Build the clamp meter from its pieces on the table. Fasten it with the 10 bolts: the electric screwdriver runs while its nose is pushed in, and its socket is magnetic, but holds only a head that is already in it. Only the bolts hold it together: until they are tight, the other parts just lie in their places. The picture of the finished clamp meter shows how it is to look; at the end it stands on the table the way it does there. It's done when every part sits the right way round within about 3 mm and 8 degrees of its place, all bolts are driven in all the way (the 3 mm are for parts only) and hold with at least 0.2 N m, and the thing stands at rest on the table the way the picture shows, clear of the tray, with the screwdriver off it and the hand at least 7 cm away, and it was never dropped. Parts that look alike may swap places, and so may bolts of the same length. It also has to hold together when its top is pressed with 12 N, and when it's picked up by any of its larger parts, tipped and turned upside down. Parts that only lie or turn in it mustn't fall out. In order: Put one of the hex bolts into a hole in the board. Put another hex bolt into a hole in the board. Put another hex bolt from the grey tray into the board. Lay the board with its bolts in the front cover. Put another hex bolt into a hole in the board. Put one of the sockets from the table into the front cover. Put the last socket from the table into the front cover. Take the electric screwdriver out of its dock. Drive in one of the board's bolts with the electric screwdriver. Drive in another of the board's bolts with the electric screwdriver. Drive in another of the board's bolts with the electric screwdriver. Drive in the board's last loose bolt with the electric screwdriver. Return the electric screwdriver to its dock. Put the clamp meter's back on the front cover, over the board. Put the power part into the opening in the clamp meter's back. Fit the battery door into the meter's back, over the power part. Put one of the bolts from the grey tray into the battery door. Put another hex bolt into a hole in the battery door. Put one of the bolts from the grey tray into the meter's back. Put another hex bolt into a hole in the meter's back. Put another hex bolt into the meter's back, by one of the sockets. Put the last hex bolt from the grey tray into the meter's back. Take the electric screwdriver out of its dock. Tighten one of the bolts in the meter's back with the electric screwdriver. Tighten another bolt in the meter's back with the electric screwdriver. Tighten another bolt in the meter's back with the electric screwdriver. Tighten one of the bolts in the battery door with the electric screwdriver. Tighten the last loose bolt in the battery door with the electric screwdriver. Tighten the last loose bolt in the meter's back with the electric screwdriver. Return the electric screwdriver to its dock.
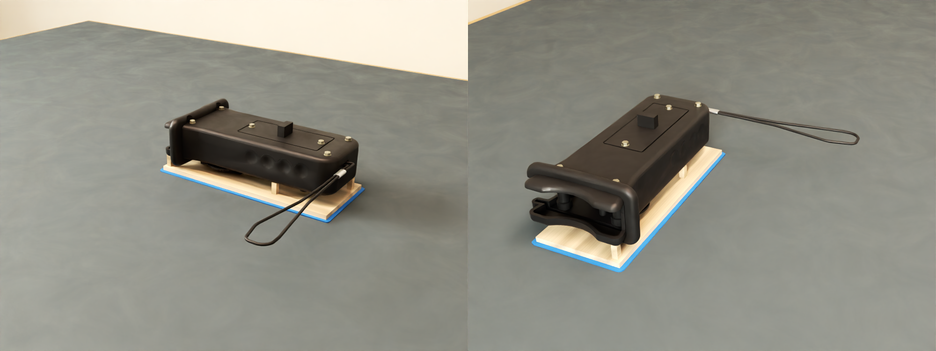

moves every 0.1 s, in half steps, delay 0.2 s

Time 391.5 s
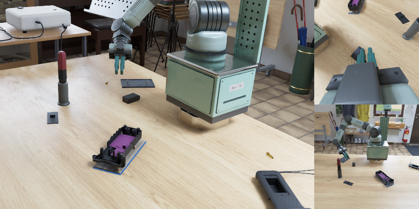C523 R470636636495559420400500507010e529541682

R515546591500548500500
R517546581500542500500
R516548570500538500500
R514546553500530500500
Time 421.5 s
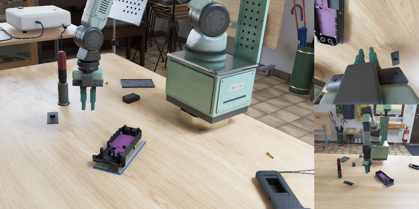C523 R450636548498599490400499503018e482506579

R462500574484568503500
R465500575486568507500
R469500575486566509497
R473500582487566511500
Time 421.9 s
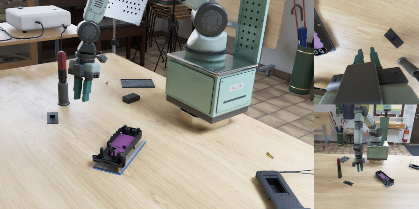C523 R442636566486597481417499556023e481506594

R474500588488568512500
R476498587491566513500
R477498591491566513500
R484496590494564514500
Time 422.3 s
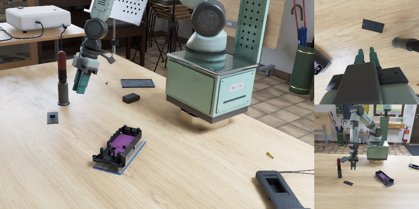C523 R436635585468593485456500590020e482505607

R487496593496566515500e508502539
R492498595499566516500
R498498597502568517500
R503498594502568517500
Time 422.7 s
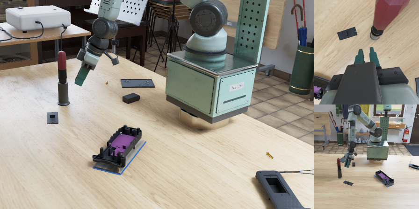C523 R434635603455589499497500600020e484506616

R508500594503568516500
R513504596507568514500e488516508
R516508592509566514500
R521512594511566513500
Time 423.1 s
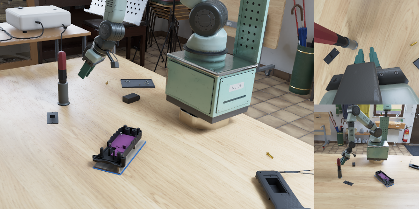C523 R436635623451583526547500588020e483508619

R526520596512566512500
R530526594514566511500
R534532593516566510500e466554508
R539538586514566506500
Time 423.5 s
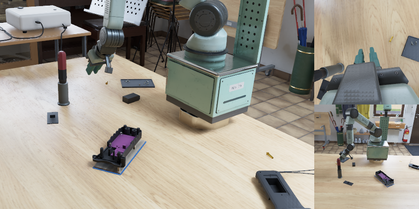C523 R442639644464576555584500555020e478515619

R541540576513562505500
R538540564512552503500
R531538550512540501500e479556517
R521532534509528500500
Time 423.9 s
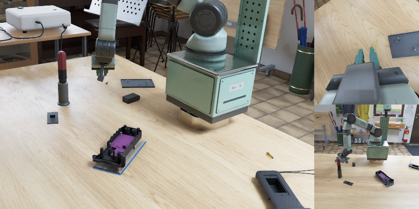C523 R450647661490568572599500513020e471528622

R512524521504518500500
R505514511
R500510504500502500500
hold
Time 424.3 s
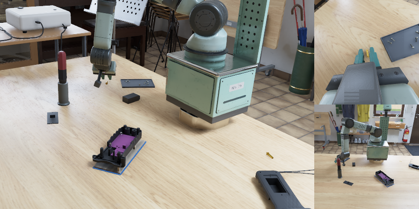C523 R453653666501565576600500498020e469535624

hold
hold
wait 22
R500504500
R500516500500496500500
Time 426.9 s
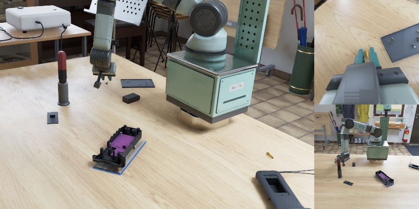C523 R453653666501565576600500498020e469536625

R500528500500492500500e488524484
R500524500
R498510501
hold
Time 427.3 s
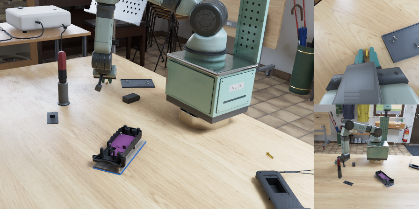C523 R453658666499565576600500501020e467539622

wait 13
R500500500500498500480
hold
hold
hold
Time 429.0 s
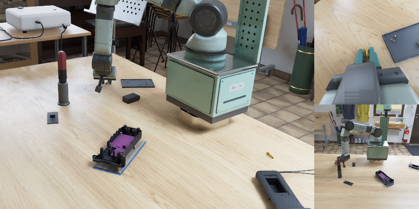C523 R453658666498565576600500502016e467539623

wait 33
R502498499
R502494499
R500488500
R499482498
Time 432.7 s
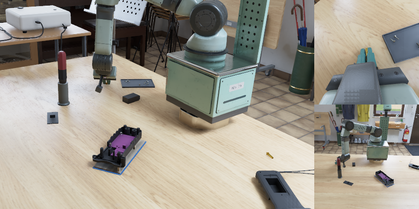C523 R453657666498565576600500502009e467539622

R499478494499496498500
R497472484495488498500
R493464472493478499500
R489456459488466499500
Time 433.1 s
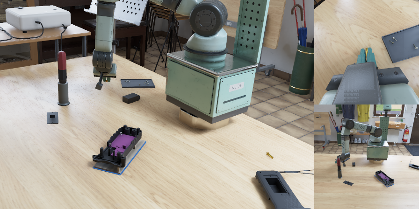C523 R453653664496566575600500506009e468534621

R484450448485456496500
R484446439481448493500
R488444430480442492500
R493446421481438489500e560420504
